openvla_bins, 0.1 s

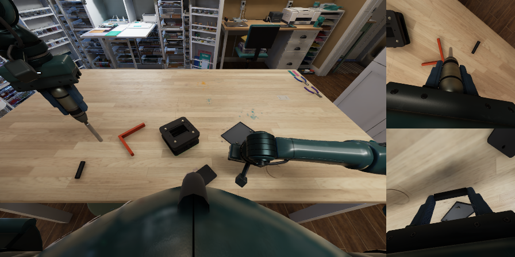R 180 118 518, 9 35 93, -97 -18 16, 66. L -319 -55 364, 1 67 74, -94 26 -22, 33. Base. Head 0 48. Camera 1272, 0 -67 -74

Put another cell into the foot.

120 118 124 125 125 122 130 128 128 128 128 128 128 0 128 128 128 128 128
